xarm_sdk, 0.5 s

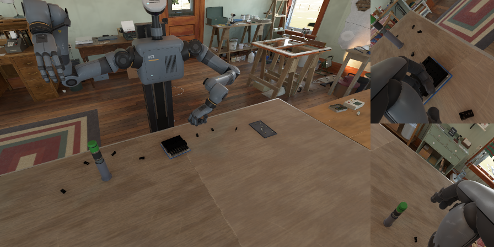R 375 -475 467, 0 0 -100, 100 0 0, 96, tips 17 -13 122, 29 106 123, 6 107 125, -18 107 121. L 454 81 99, -1 -1 -100, 8 100 -1, 11, tips 17 -28 108, 26 -65 109, 6 -44 74, -13 -40 67. Base. Camera 1181 -288 722, -74 30 -60, 38 92 -2
right.set_servo_cartesian([375.1, -475.5, 467.3, -179.8, 0.1, 89.8])
right.set_gripper_position(850)
right.move_thumb(16.8, -12.7, 122.0)
right.move_index(29.1, 106.0, 123.5)
right.move_middle(5.6, 106.9, 124.6)
right.move_ring(-18.0, 106.8, 121.1)
left.set_servo_cartesian([454.3, 81.3, 98.8, -179.6, -0.5, 175.6])
left.set_gripper_position(93)
left.move_thumb(17.4, -27.6, 107.8)
left.move_index(25.6, -65.4, 108.9)
left.move_middle(5.6, -43.8, 74.4)
left.move_ring(-13.1, -40.0, 66.7)
base.move(0.0, 0.0, 0.0)

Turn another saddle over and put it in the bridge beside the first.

right.set_servo_cartesian([375.2, -475.6, 467.2, -179.8, 0.1, 89.8])
right.move_thumb(16.8, -12.6, 122.0)
right.move_index(29.1, 105.9, 123.5)
left.set_servo_cartesian([456.0, 78.8, 30.1, -179.7, -0.3, 175.6])
left.move_thumb(17.2, -26.9, 107.7)
left.move_index(26.1, -65.4, 108.8)
left.move_middle(5.6, -43.8, 74.5)
left.move_ring(-13.2, -39.9, 66.1)
base.move(0.1, 0.0, 0.0)
